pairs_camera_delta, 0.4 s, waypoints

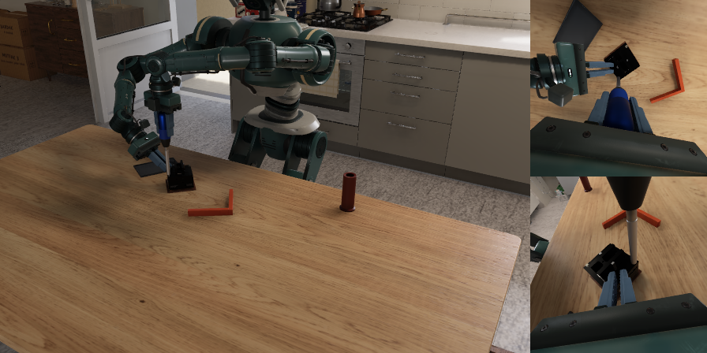R -322 -33 1681, 71 70 -3, -43 40 -81, 8. L -306 -140 1582, 0 89 45, 81 26 -52, 34. Base. Camera 1551, 0 -89 -45

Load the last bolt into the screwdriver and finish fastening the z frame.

R: position x=+0 y=+1 z=+1 rotation rx=+0.1 ry=+0.0 rz=+0.1 grip=+1 | L: position x=+1 y=+7 z=+3 rotation rx=-0.1 ry=+0.7 rz=+0.2 grip=-34 | base forward=+0 left=+0 turn_left=+0.0
